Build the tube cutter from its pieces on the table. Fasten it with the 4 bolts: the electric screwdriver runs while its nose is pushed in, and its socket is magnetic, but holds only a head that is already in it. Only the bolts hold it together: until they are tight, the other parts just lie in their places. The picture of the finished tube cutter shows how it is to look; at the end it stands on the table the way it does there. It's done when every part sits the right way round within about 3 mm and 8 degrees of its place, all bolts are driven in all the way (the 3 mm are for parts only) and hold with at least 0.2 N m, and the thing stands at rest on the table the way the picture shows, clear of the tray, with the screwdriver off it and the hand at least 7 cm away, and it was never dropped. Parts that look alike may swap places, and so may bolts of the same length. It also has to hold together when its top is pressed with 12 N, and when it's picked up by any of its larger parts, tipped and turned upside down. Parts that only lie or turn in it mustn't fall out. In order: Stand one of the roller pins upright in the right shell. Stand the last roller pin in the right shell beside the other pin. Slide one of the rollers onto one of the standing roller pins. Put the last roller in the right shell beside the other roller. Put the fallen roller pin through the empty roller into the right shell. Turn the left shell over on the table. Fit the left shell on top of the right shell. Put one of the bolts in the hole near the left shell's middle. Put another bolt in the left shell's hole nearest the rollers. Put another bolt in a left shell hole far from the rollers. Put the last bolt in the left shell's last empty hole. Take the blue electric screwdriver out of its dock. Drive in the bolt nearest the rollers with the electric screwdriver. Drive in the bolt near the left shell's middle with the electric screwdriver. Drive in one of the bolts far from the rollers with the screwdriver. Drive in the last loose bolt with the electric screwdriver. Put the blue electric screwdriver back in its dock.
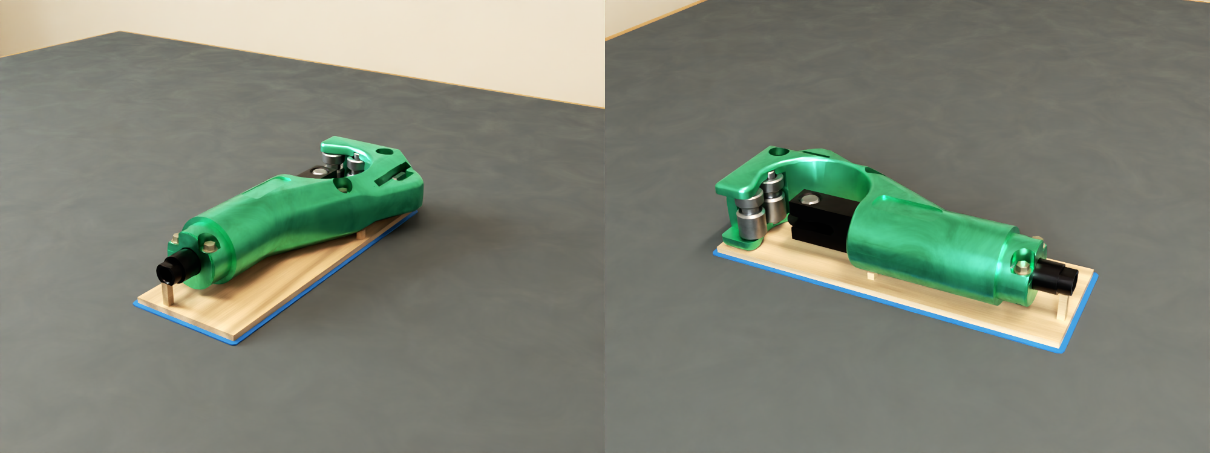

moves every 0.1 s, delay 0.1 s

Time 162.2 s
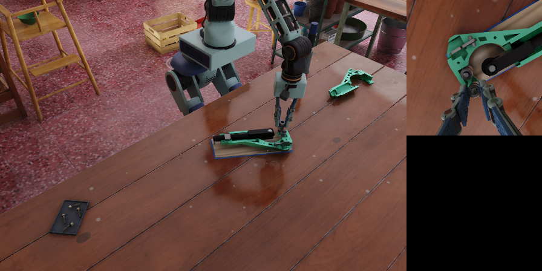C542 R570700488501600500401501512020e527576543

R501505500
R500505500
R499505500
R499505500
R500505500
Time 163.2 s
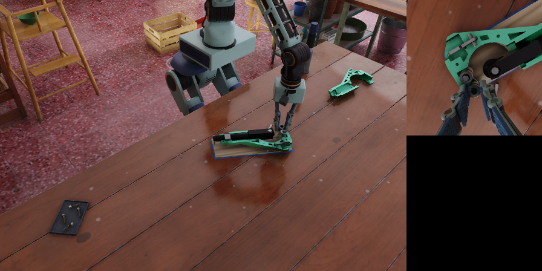C542 R570705488501600500401501512020e528578541

hold
hold
R500500500500500500515
R500500500500500500506
hold
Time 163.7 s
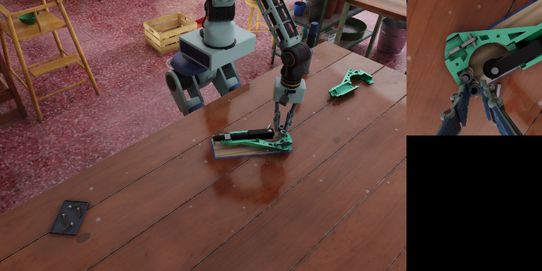C542 R570705488501600500401501512026e528578541

hold
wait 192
R500500501
R500500503
R500500504
R500500503
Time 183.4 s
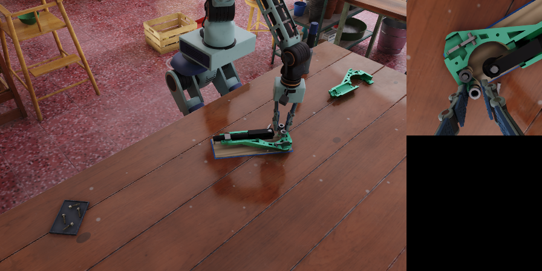C542 R570705489501600500401501512026e528577541

R500500502
hold
hold
R500500500500500500474
hold
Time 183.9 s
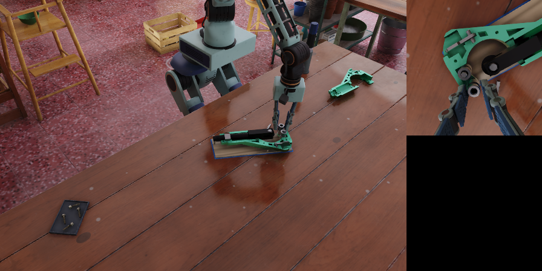C542 R570705490501600500401501512026e528577542

hold
hold
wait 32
R500499500
R500498500
R500498499
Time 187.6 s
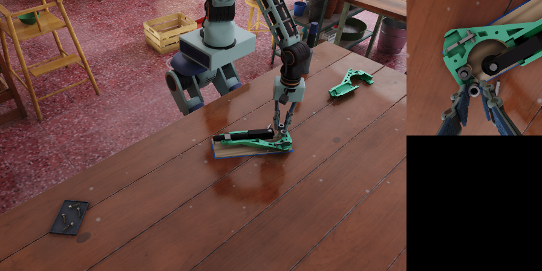C542 R570705490501600500401501512020e528577542

R499499497
R499500496
R500500497
R500500498
R500501500
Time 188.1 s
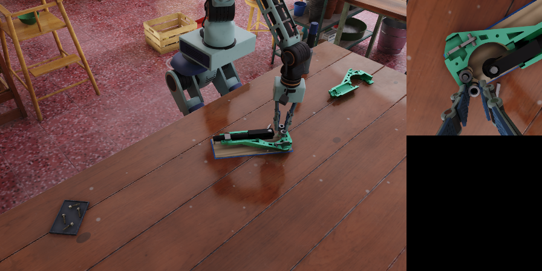C542 R570704489501600500401501512020e528577541

hold
hold
hold
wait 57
R499500500500500500515
R499500500500500500506
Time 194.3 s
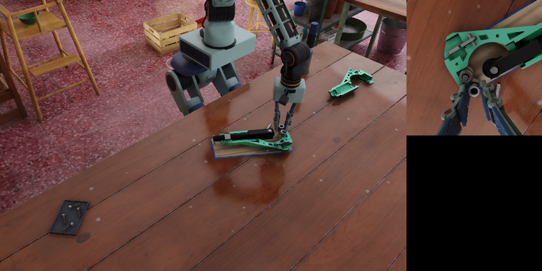C542 R570705489501600500401501512021e528577541

R500500500
hold
hold
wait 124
R500498500
R500492500
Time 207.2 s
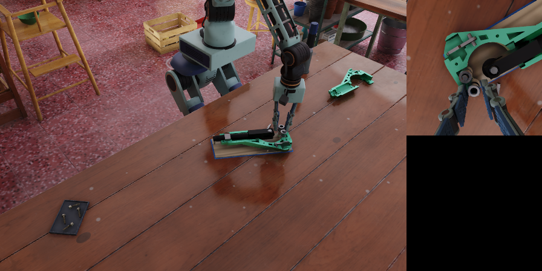C542 R570705489501600500401501512026e528577541

R499483500
R498475500500499501500
R499475501501496503500
R500483502502491506500e502499502
R501492503503486508505
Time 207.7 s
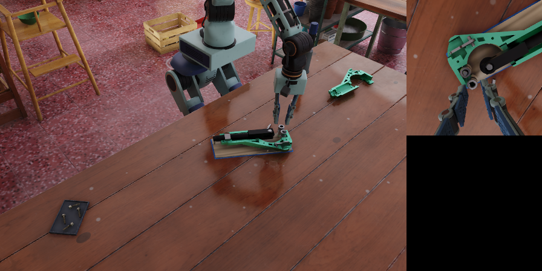C542 R569695489499600500400499509026e527574546

R500497503503484510500
R500498505503484510500
R500498506503484510497
R499499507503484510500
R499500506503485510500
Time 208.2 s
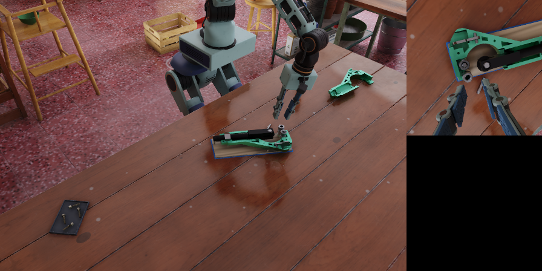C542 R569693491481598503403482481031e533576544

R499501506503485510500
R500502507503484510500
R500501507503484510500
R500501507503484510500
R500502506503485510500
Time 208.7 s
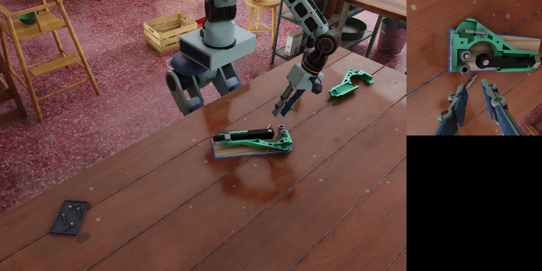C542 R569693495463593500418467453028e540579543

R500502507503485510500
R500502507503484510500e511506498
R500502507503484510500
R499503506503484510500
R499503507503484510500
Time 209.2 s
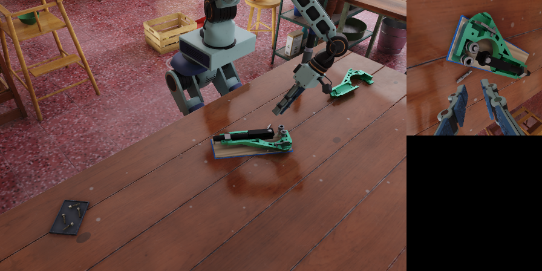C542 R568694498446584491446457428028e548582543

R500502507503485510500
R500503507503485510500
R499503507504484510500
R499503507504484510500
R499503506503484510500
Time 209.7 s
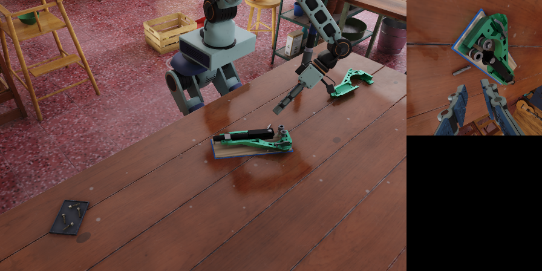C542 R568695502437575480475455414028e553584544

R500504506503484509500
R500504506503485509500
R500504506503485510500
R500504506503484510500
R499503506503484510500
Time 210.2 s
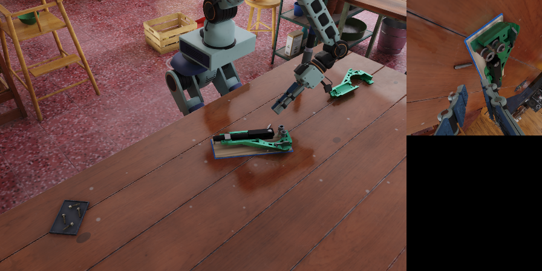C542 R568697505432564464509459409028e560586546

R499503506503484510500e507504502
R500504505503485509500
R500505505503485509500
R500505505503485510500
R500505505503484510500
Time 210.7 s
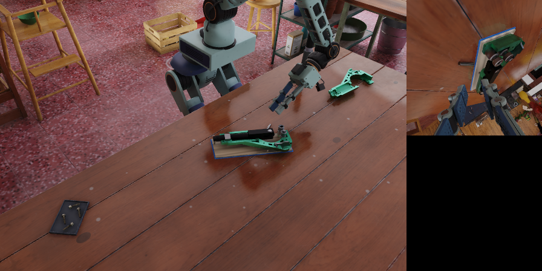C542 R568699508435554446545470416028e565589549

R499504504503484510500
R499504504503484509500
R499505503503484510500
R500505503503485509500
R500505502503487509500
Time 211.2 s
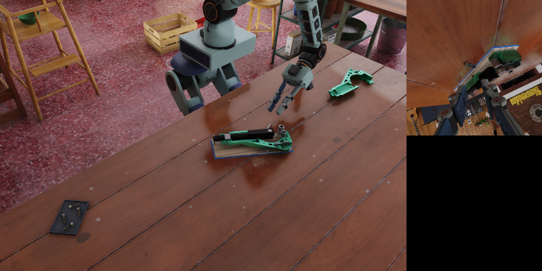C542 R568702510444547432570483431028e569590551

R500505502503488508500
R499505501503489507500
R499504500502490505500e501503498
R499505499501492504500
R499506498501495503500
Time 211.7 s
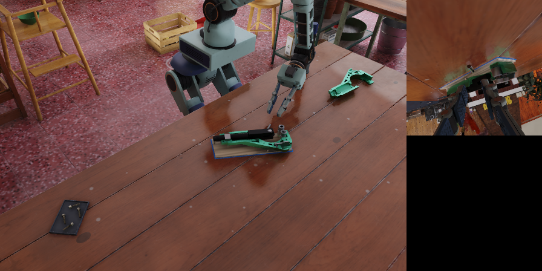C542 R568704510454543422585497448028e571592551

R499507497
R498506497
R499503498500500500500
hold
R500500500
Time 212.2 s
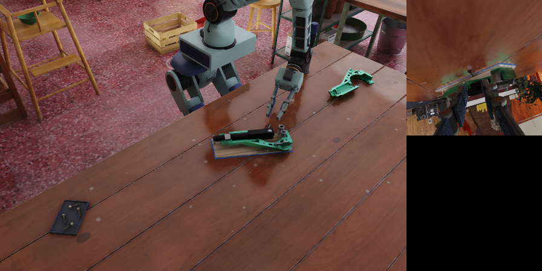C542 R567707509456542421588500452028e573594550

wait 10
R500501499500500500490
R499504498
R497506497
R496509495
R497510494
R497510494
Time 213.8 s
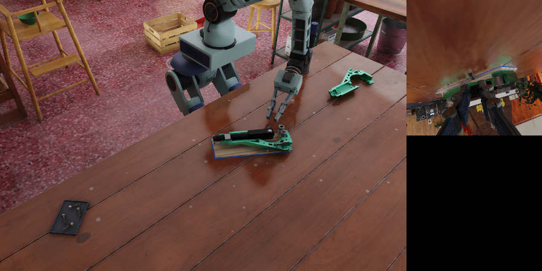C542 R566710508456542421588500452018e573596549

R497509495
R497506496
R498504498
R499502499501500500500
hold
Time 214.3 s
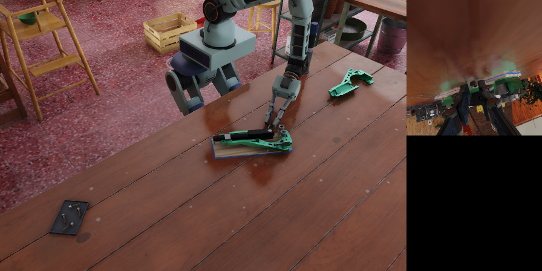C542 R564714505456542421588500452018e574600547

hold
R500500500500500500482
hold
hold
hold
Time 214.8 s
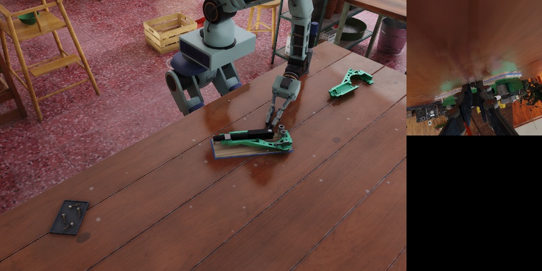C542 R564714505456543421588501452008e574599547

hold
hold
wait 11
R500497500
R500491500
R500484500501501498500
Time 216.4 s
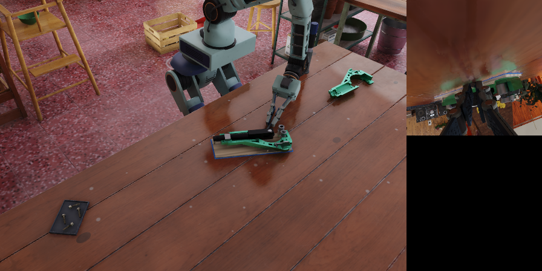C542 R564713505456543421588501452008e574599547

R501478499503503495500
R500474499506506492500
R500472498508507489500
R500471497509507486500e453458513
R500471497510508486500
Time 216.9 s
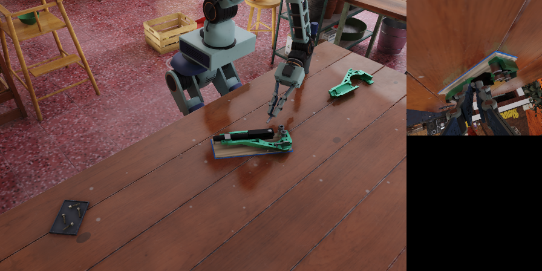C542 R565698504458559431582492443008e555578553

R500472497510508486500
R501472495510508486500
R500471494510508486500
R499472493509508486500
R500473493509508486500
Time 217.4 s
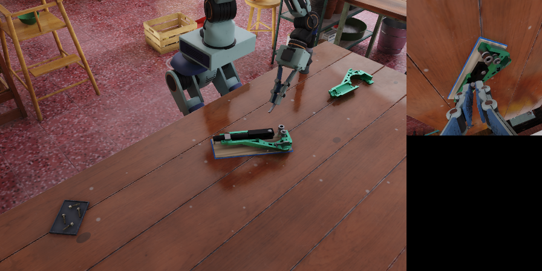C542 R564684502466579448571485431008e537565563

R501475492510508486500
R502476491510508486500
R501477490510508486500
R501479489510508485500
R501484489509508485500
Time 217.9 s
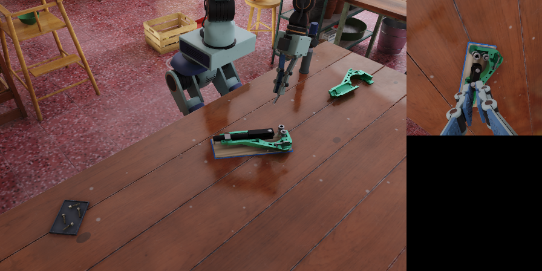C542 R565670497485594470552482417008e524559574

R501489489509507486500
R501495488510507486500
R501503488510508486500
R501511489510509485500
R501517491509508485500
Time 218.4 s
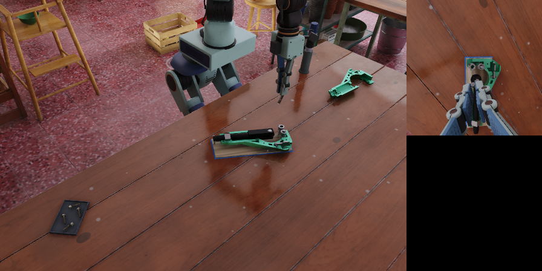C542 R566669491508599488535486407008e517561566

R500520493509508485500
R500520494509507486500e478515474
R500521495509507487500
R500521496508507489500
R501519498506505490500
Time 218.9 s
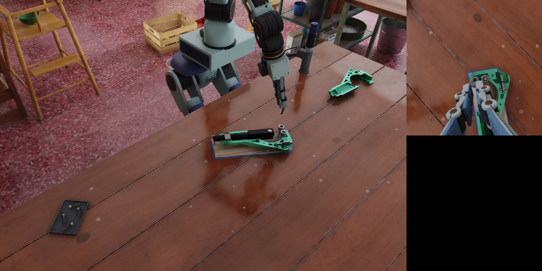C542 R566679488530595501521495402008e508567555

R501518499505504492500
R500519499504504494500
R500517499503502496500
R499513500501501498500
R499508500
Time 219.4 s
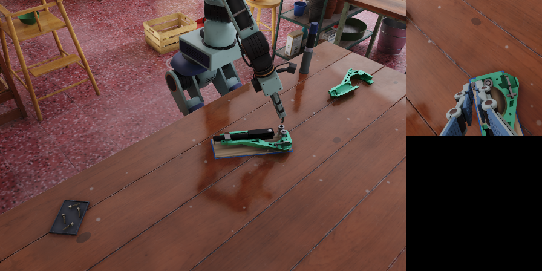C542 R566690488542591506514500401008e501575546

hold
R500501500
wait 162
R501501500
R501502500499500499500
R500503499
